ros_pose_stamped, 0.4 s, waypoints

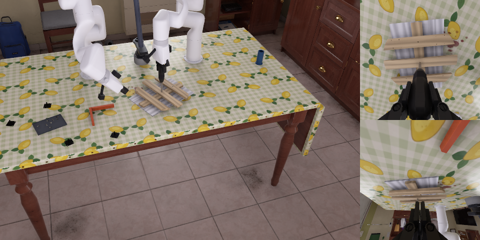R 447 -199 885, -18 61 -77, -96 -28 0, 2. L 397 19 950, -1 1 -100, -94 -35 0, 31. Camera 1942 -414 1961, -72 25 -65, 31 95 3
right_pose: {position: {x: 0.4469, y: -0.1995, z: 0.8850}, orientation: {x: -0.752, y: 0.565, z: 0.271, w: 0.204}}
right_gripper: {position: 0.0019}
left_pose: {position: {x: 0.3967, y: 0.0192, z: 0.9502}, orientation: {x: -0.821, y: 0.571, z: 0.005, w: 0.003}}
left_gripper: {position: 0.0308}

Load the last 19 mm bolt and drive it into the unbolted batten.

right_pose: {position: {x: 0.4466, y: -0.1997, z: 0.8848}, orientation: {x: -0.752, y: 0.564, z: 0.271, w: 0.205}}
right_gripper: {position: 0.0000}
left_pose: {position: {x: 0.3945, y: 0.0197, z: 0.9460}, orientation: {x: -0.820, y: 0.573, z: -0.002, w: -0.003}}
left_gripper: {position: 0.0000}
